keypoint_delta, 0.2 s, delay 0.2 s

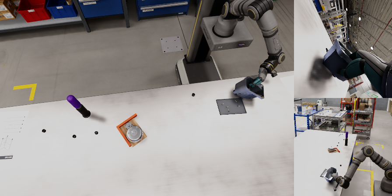R 564 827 495, -64 72 -27, -36 -59 -72, 1, tips 13 33 104, 18 47 105, 4 48 104. Base. Camera 870, -4 89 46, 100 4 0

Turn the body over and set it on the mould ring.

R487483514528507467528512477t501511496i499491497m499498499
